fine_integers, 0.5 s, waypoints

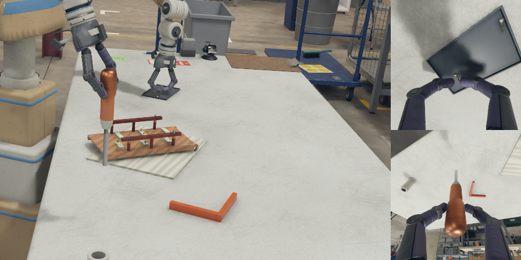R 535 -561 311, 42 -3 -91, 6 100 0, 29, tips 0 -23 145, 0 22 145. L 375 346 13, -5 -7 -100, 56 82 -9, 8, tips 0 15 128, 0 -10 127. Base. Camera 1030 -1779 739, -22 91 -36, 96 27 9
53530,-56077,31095,822,27026,-190,2889,0,-2326,14529,0,2223,14547,37534,34551,1326,-9226,-29700,1345,788,0,1486,12816,0,-962,12736,0,0,0

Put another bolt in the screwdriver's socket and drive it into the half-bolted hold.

53507,-56084,31181,820,27023,-202,1397,0,-121,13649,0,-1120,12950,37627,34471,-80,-9008,-29815,1327,391,0,1201,12761,0,-658,12657,-6,13,1
